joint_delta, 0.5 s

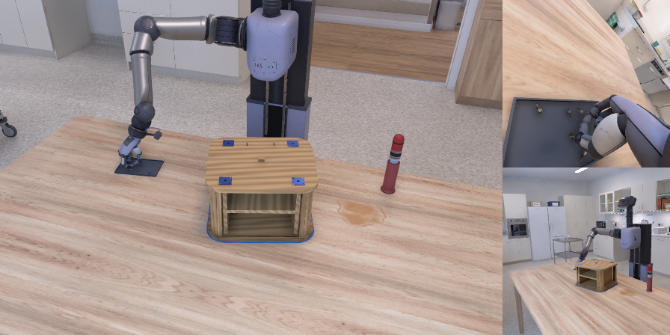R joints 110 61 23 97 52 37 -79, 464 -369 6, -12 10 -99, 77 -61 -16, 0, tips 15 34 90, 16 46 91, 6 37 53, -8 36 47. Torso joints 777. Base. Camera 1616 436 912, -79 -25 -56, -31 95 1

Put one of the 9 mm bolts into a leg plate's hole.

R554517482526526521465500t500501499i500499500m500500504r500499503 B500500500
